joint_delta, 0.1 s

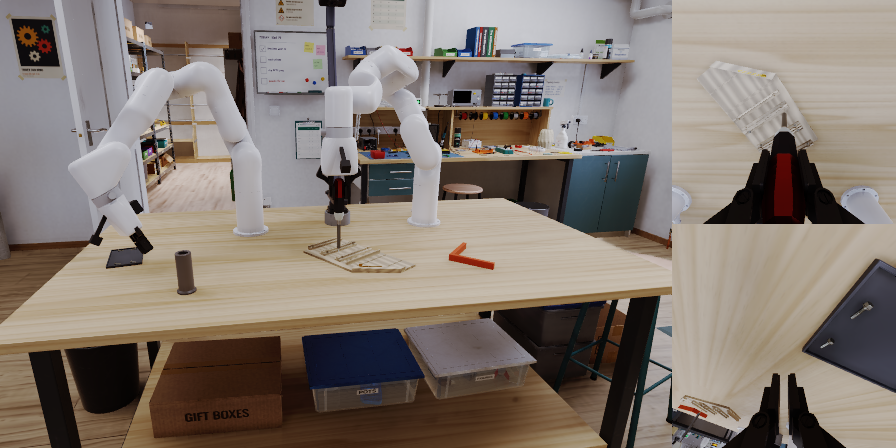R joints 96 -21 -151 122 3 63 -1, 321 -630 823, -4 45 -89, -82 -53 -22, 8. L joints -64 -28 103 106 29 69 30, 390 -66 978, 1 1 -100, 0 -100 -1, 28. Camera 1562 -283 1245, -94 17 -30, 17 98 0

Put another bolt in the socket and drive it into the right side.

R499483487471446466660501 L500500500499499502500472
